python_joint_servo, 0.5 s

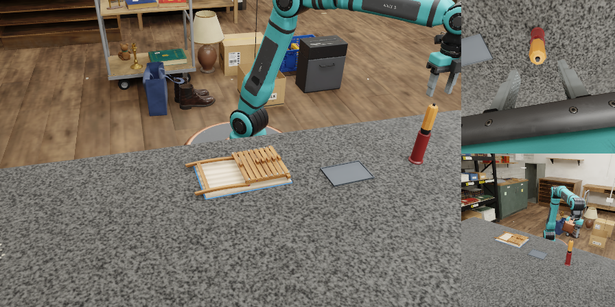R joints -18 12 78 0 89 34, 750 225 269, 1 0 -100, 27 96 0, 56. Base. Camera 1378 -928 855, -69 43 -58, 53 85 0
arm.servo_j([-0.315, 0.213, 1.358, 0.003, 1.554, 0.590])
arm.gripper.move(0.056)
base.move(0.000, 0.000, 0.000)

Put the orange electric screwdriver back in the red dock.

finish()
